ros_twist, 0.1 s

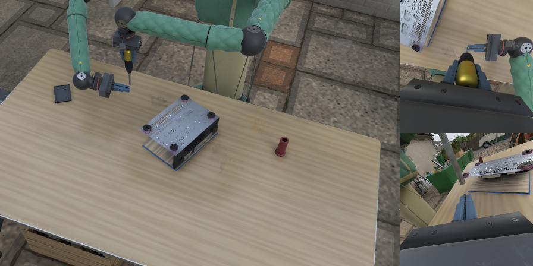R 691 -303 136, -25 96 -13, 97 23 -12, 2. L 691 -285 327, 0 0 -100, 0 -100 0, 37. Base. Camera 1972 364 1554, -62 -15 -77, -31 95 7

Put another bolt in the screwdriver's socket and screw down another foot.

right_twist: {linear: {x: -0.005, y: 0.022, z: 0.008}, angular: {x: 0.22, y: -0.31, z: 0.06}}
right_gripper: {position: 0.005}
left_twist: {linear: {x: 0.000, y: 0.000, z: 0.000}, angular: {x: 0.00, y: 0.00, z: 0.00}}
left_gripper: {position: 0.001}
cmd_vel: {linear: {x: 0.000, y: 0.000}, angular: {z: 0.00}}
